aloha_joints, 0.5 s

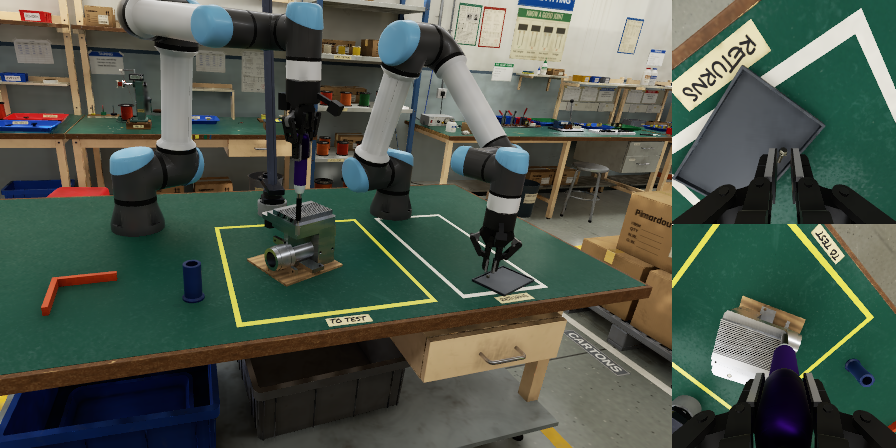R joints 30 7 86 93 89 -15, 459 -28 327, 0 1 -100, 71 -71 -1, 34. L joints -19 17 118 135 90 128, 579 460 50, 0 0 -100, -54 -84 0, 12. Camera 1445 -292 544, -88 32 -36, 32 95 7
[-0.335, 0.304, 2.054, 2.356, 1.573, 2.233, 0.14, 0.530, 0.116, 1.502, 1.622, 1.560, -0.255, 0.39]

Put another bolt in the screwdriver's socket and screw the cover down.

[-0.335, 0.304, 2.054, 2.356, 1.573, 2.233, 0.14, 0.531, 0.117, 1.510, 1.630, 1.562, -0.253, 0.01]
